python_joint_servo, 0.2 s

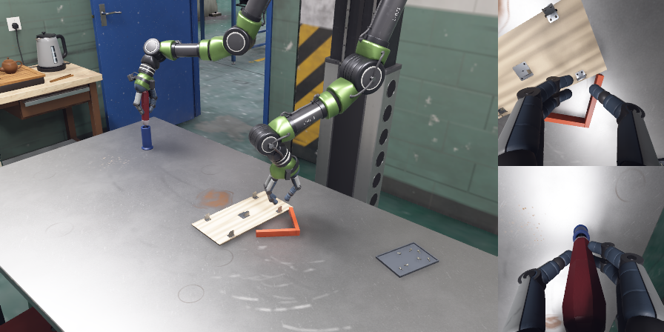R joints 64 18 67 38 -74 93, 366 -670 171, 0 -10 -99, -97 -23 2, 19, tips 0 -18 145, 12 18 146, -12 17 146. L joints -26 13 55 0 -109 -14, 388 42 70, -9 -13 -99, -80 59 -1, 24, tips 0 21 146, 12 -20 147, -12 -20 147. Torso joints 827. Base. Camera 1408 800 836, -67 -59 -46, -67 75 2
right.servo_j([1.118, 0.315, 1.170, 0.664, -1.287, 1.627])
right.gripper.move(0.019)
right.move_thumb(0.000, -0.018, 0.145)
right.move_index(0.012, 0.018, 0.146)
right.move_middle(-0.012, 0.017, 0.146)
left.servo_j([-0.459, 0.231, 0.963, 0.008, -1.898, -0.238])
left.gripper.move(0.024)
left.move_thumb(0.000, 0.021, 0.146)
left.move_index(0.012, -0.020, 0.147)
left.move_middle(-0.012, -0.020, 0.147)
torso.move(0.827)
base.move(0.000, 0.000, 0.000)

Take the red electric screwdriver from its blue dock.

right.servo_j([1.115, 0.288, 1.336, 0.643, -1.395, 1.717])
right.gripper.move(0.005)
right.move_thumb(0.000, 0.003, 0.136)
right.move_index(0.012, 0.000, 0.139)
right.move_middle(-0.012, 0.002, 0.140)
left.gripper.move(0.025)
left.move_thumb(0.000, 0.022, 0.146)
left.move_middle(-0.012, -0.020, 0.146)
